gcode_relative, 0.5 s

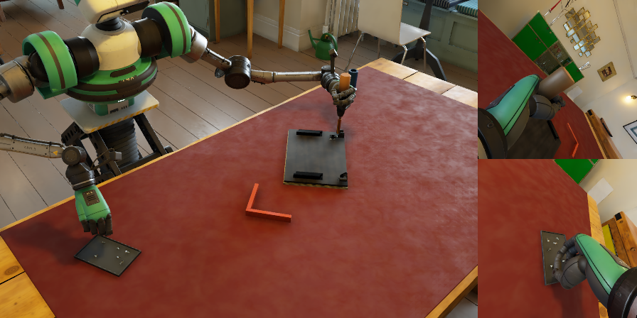R 449 -292 800, -1 0 -100, 99 -17 -1, 0, tips 17 41 107, 19 50 108, 6 44 65, -10 42 58, -22 41 52. L 545 522 952, 32 -95 3, -95 -32 -1, 0, tips 14 -47 121, 23 -44 123, 5 -46 123, -9 -34 66, -21 -36 66. Base. Camera 1409 -653 1720, -62 54 -58, 66 75 0

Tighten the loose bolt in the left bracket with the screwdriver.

T2 G91 G1 X2.9 Y4.3 Z-7.1
